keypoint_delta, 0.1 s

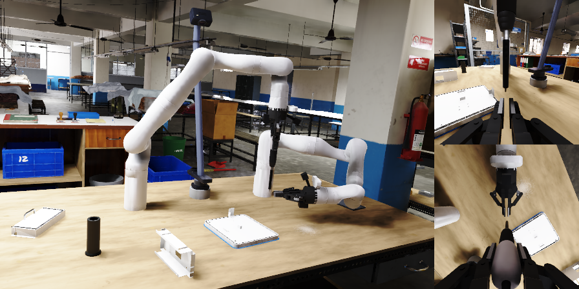R 253 230 1414, 1 100 0, -4 1 -100, 34. L 299 441 1414, -100 6 4, 4 -1 100, 8. Camera 551, 1 18 98, 100 -8 0

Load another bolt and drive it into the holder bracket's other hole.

R472500484499500466501500534 L527494503500505505501513496
